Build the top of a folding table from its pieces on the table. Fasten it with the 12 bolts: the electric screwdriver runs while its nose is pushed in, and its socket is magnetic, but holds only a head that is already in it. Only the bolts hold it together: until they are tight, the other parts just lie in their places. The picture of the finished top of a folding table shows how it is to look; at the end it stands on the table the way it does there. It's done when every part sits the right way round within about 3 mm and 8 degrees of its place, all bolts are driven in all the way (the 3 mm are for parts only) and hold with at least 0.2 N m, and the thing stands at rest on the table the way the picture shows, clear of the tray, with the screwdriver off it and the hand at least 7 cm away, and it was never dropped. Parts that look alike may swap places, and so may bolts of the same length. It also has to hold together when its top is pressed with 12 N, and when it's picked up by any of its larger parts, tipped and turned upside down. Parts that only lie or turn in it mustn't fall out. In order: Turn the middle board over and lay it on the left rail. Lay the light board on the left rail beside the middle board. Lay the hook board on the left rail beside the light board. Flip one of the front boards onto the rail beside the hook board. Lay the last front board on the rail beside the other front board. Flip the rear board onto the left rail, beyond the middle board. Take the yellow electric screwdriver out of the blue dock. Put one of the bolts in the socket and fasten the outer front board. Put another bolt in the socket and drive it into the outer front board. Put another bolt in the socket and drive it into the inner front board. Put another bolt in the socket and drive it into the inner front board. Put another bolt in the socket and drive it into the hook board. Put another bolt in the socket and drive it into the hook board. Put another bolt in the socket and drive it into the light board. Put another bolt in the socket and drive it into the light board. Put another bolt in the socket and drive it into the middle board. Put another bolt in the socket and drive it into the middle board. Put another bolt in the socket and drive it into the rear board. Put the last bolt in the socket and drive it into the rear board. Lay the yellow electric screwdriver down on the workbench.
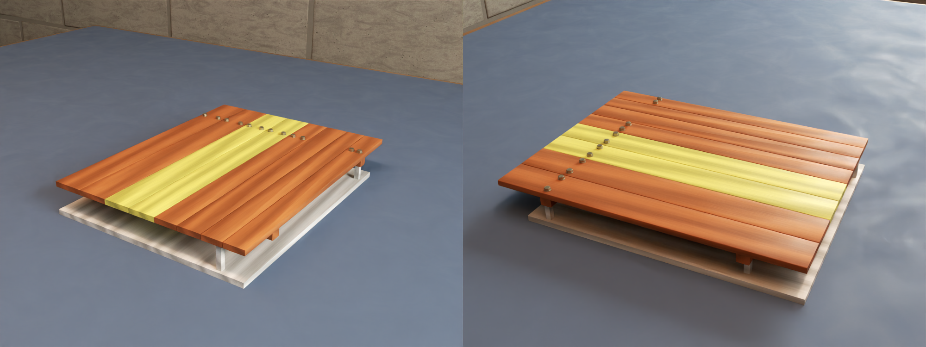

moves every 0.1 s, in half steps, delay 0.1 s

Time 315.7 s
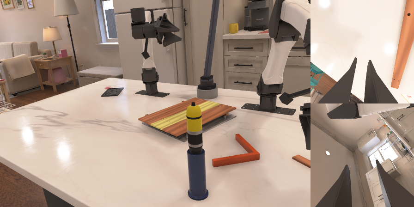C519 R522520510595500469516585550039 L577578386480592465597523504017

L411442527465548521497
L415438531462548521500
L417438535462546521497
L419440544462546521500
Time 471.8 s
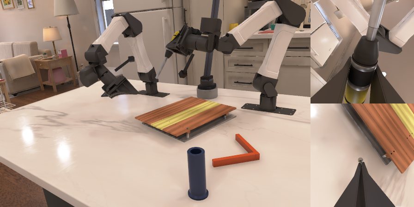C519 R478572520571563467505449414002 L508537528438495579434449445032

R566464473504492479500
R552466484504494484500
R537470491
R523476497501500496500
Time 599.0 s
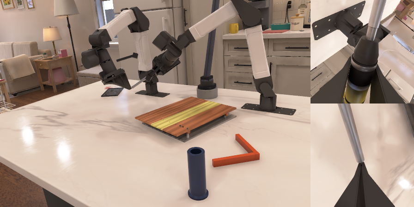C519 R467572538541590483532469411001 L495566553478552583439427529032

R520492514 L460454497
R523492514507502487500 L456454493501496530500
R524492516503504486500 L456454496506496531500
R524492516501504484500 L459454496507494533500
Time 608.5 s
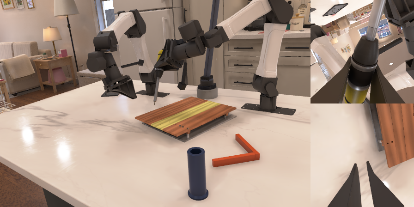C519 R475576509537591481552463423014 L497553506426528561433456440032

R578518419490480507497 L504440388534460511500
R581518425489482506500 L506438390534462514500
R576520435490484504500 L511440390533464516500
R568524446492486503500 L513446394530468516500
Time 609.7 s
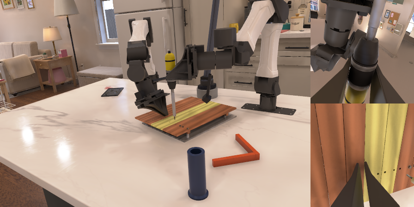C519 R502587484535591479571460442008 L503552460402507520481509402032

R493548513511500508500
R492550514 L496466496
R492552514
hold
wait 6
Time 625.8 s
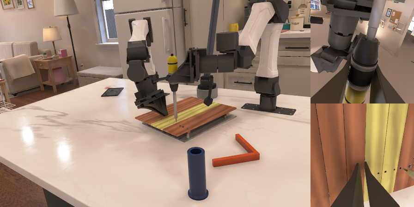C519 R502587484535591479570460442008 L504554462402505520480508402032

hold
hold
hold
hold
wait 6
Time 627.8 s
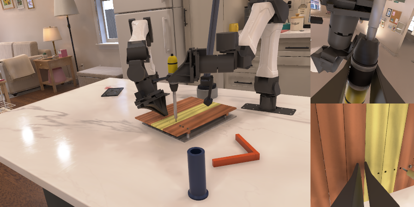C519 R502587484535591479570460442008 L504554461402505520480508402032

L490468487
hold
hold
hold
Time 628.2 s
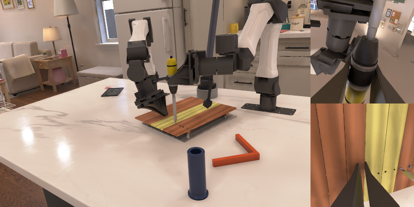C519 R502587484535591479570460442008 L503556460402505520480508402032

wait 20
L493464490
L494468492
L496468490489500511500
L497468492
L497472492490500510500
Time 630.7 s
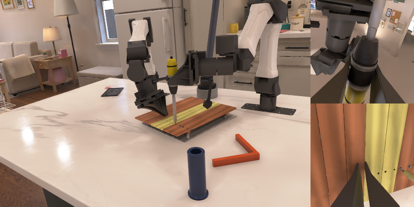C519 R502587484535591479570460442008 L504556460402505520480508402032

L496478493492500508500
L497488494494500506500
L499500496499500501500
L499504496
hold
L500504497
hold
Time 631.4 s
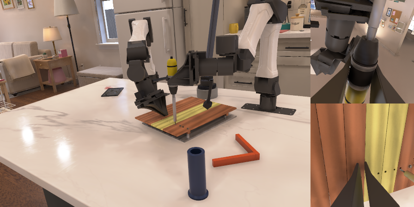C519 R502587484535591479570460442008 L503556460402505520480507402032

hold
hold
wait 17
L503500503
L504494507501502501500
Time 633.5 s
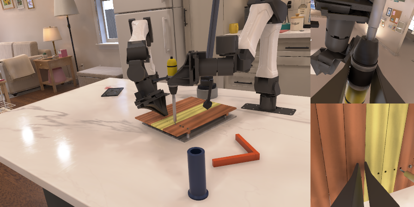C519 R502587484535591479570460442008 L503556460402505520480507402032

L506490508
L504490513501504501500
L503488508
hold
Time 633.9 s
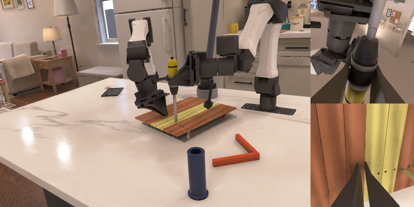C519 R502587484535591479570460442008 L504556461402505521479509403032

L501492501499500501500
L500496497497498503500
L499496501497500503500
hold
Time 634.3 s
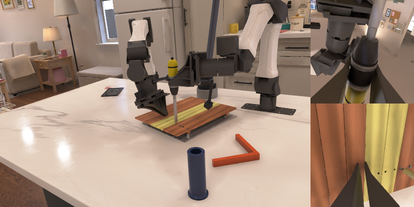C519 R502587484535591479570460442008 L504557460402505520481508402032

hold
hold
hold
hold
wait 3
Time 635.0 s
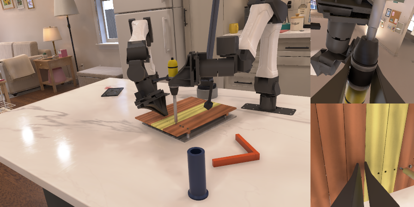C519 R502587484535591479570460442008 L504557461402505520480508402032

hold
hold
hold
hold
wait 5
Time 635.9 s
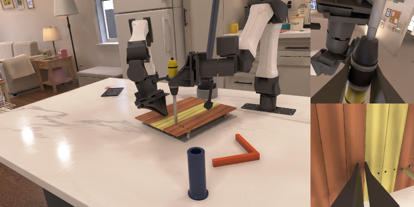C519 R502587484535591479570460442008 L504557461402505520480508402032

hold
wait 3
L500502500501500499500
L504514501504500496500
L504526504507500493500
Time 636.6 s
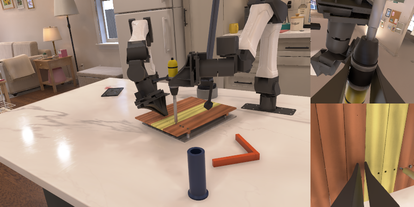C519 R502587484535591479570460442008 L504557460402506520481508402032

L507536507510500490500
L508546508513500487500
L513558510516500482500
L517570511518500479500
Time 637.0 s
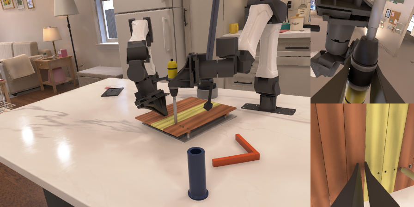C519 R502587484535591479570460442008 L504558460402506520481509402032

L520582514521500476500
L523592517525500472500
L524602518528500469500
L525606520528498466500
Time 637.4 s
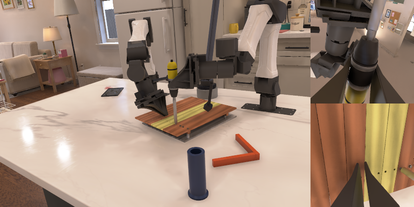C519 R502587484535591479570460442008 L504559460402506520481508402032

hold
L527606518
hold
hold
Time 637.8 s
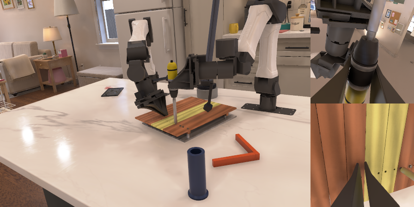C519 R502587484535591479570460442008 L504559460402506520481508402032

hold
hold
hold
L527608518
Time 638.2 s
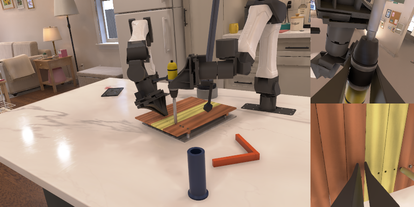C519 R502587484535591479570460442008 L504559460402506520481508402032

hold
L525606520
L525606520530498465500
L527608516
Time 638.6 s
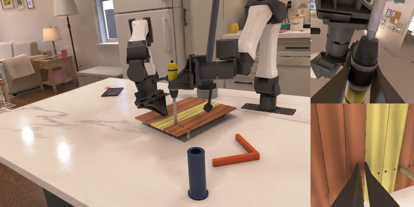C519 R502587484535591479570460441008 L504560461402506520480508402032

hold
hold
L525608520
hold
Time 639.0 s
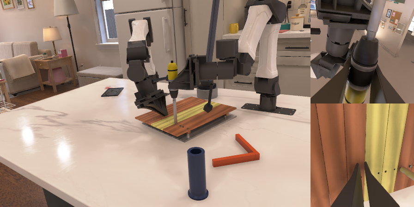C519 R502587484535591479570460441008 L504560460402506520480508402032

L527608516
hold
hold
hold
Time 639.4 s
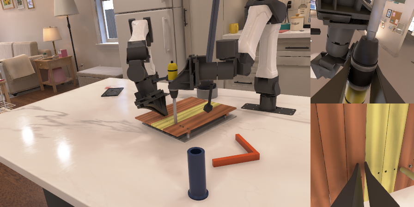C519 R502587484535591479570460441008 L504560460402506520480508402032

L525610517
hold
hold
L525608520
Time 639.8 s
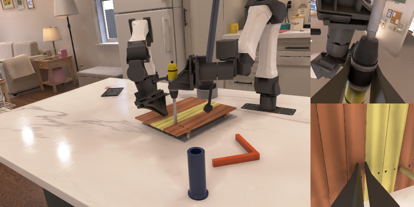C519 R502587484535591479570460441008 L504560460402506521480508402032

hold
L528610517
hold
hold
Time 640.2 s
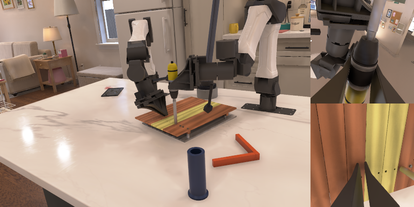C519 R502587484535591479570460441008 L504560460402506520480508402032

hold
hold
hold
L527610518
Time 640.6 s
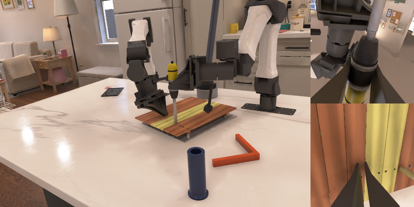C519 R502587484535591479570460441008 L504560460402506521480508402032

hold
L525610520
hold
hold
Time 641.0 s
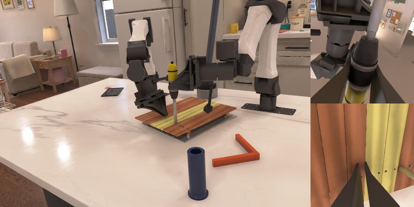C519 R502587484535591479570460441008 L504560461402506521480508402032

hold
hold
L527612518
hold
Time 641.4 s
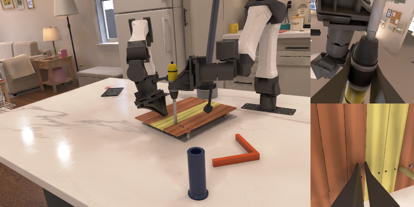C519 R502587484535591479570460441008 L504560460402506521480508402032

hold
hold
hold
hold
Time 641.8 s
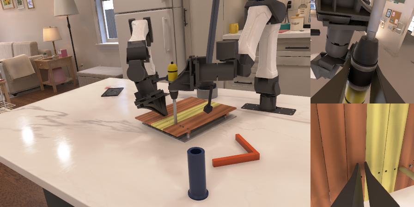C519 R502587484534592479570460441008 L504561460402506520480509402032

hold
hold
hold
hold
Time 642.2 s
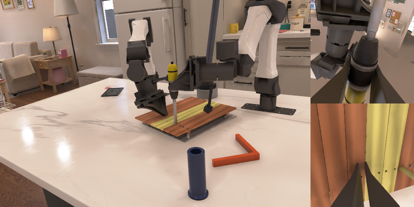C519 R502587484534592479570460441008 L504561460402506520480509402032

L525606520
L521580516523498472500
L514554508516500482500
L507532510510500487500
L500510506503500494500
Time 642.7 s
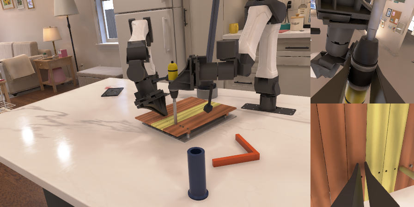C519 R502587484534592479570460441008 L504560460402505520480508402032

L499486499497500503500
L496466496492500508500
L493452496487502513500
L492440494486502517500
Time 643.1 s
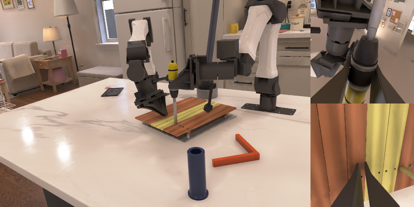C519 R502587484534592479570460441008 L504559460402504521480508402032

L490426496483502520500
L489414497479502524500
L490402496476502527500
L490394496473502530500
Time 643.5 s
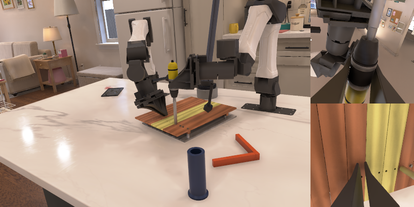C519 R502587484534592479570460441008 L504558461402504521480507402032

L492406497475502528500
L494426500480502523500
L496452499490500513500
L497468500497500503500
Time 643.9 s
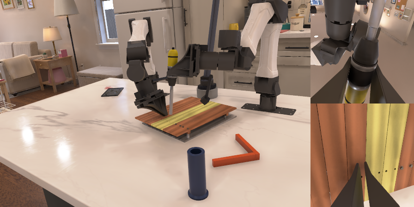C519 R502587484534592479570460441008 L503548460402496521479497402032

L499478501501500499500
L499476499501500499500
L496470499496500504500
hold
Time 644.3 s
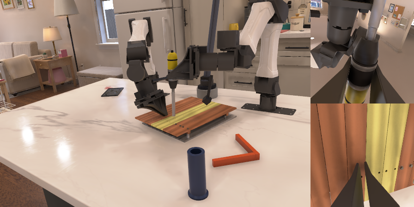C519 R502587484534592479570460441008 L504551460402503521479506402032

hold
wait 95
R497548511 L496454496
R499542510508500506500 L494452497
R500534506507500504500 L493450499
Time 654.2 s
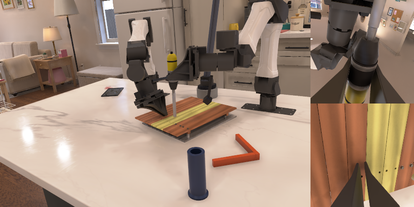C519 R502587484534592479570460441008 L504552460402504521479508402032

R501524504506500503500 L494450494
R500508503504500501500 L493452496
R496494504501500501500 L489452500487502513500
R486482511501504501500 L484456510483504514500
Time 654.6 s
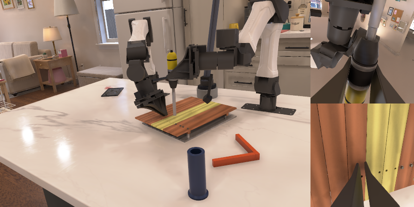C519 R502587484535591479570460441008 L503551461402504521479508403032

R472470520501508501500 L477460523476508516500
R452464534501514504500 L469464542469516520500
R438468545500520506500 L462468558463520523500
R428480561503524506500 L453474578456524524500
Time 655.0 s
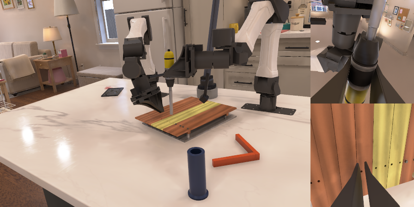C519 R497583488533592479567461437008 L501550466404504527473500404032

R424492571506526506500 L451478595453528527500
R421500579507530504500 L451476603453530530500
R422504584506530503500 L455470605455528531500
R424504588506532503500 L456464606455528534500
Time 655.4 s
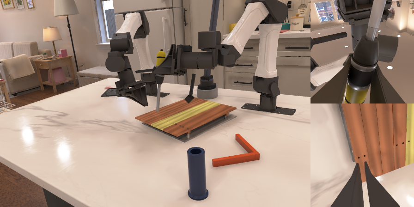C519 R482581501526594476556465425008 L493552484411504545456475414032

R429504588507534504500 L461458608456528538500
R435508591507536504500 L466458610459530541500
R439512592507536504500 L475460610463530542500
R441514596507538501500 L482462609465528544500
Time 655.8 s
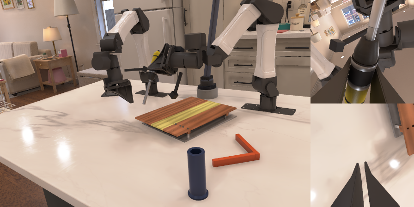C519 R467582518518595475538470412008 L488554507422506562444449434032

R442512598507540501500 L486466607468526547500
R445512600507542501500 L492468610469526548500
R449514602510544501500 L496474612472526548500
R449514602510546501500 L500478607476526547500
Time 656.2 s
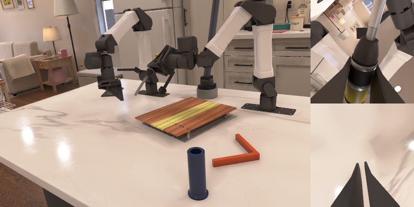C519 R455585537510597476512475404008 L487557529435507575444429458032

R449512605510548499500 L503482599479524547500
R452510610508552497500 L504480586484520544500
R458510610510552496500 L504476569489516540500
R465508612510552496500 L503472548493512535500
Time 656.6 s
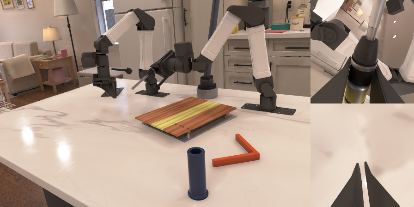C519 R444588557503598480479481404008 L490562548447509584452415479032

R468506612510554496500 L499468530496506530500
R475504610508554494500 L493462516
R480500610507554493500
R489498610507552493500
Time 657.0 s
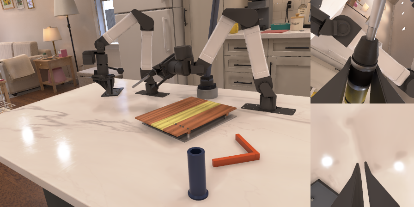C519 R437589579498599485443487419008 L491565555451509587456412485032

R493496612507552493500
R497496613506552492500
R500498613506552492500
R509500610504548493500
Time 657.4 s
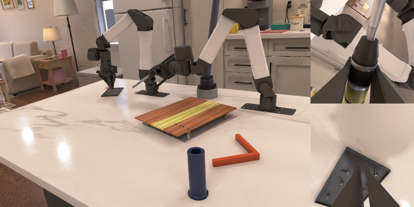C519 R434588601498599490417493445008 L491565555452509587456412485032

R516502603503544494500
R518508586501538493500
R518514566501530493500
R516518547500522494500
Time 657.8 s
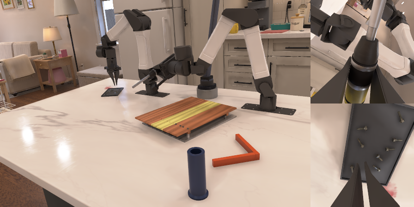C519 R436589621498600493404497473008 L491565555452509587456412485032

R511518531501516496500
R506516520
R501514510
R503512503
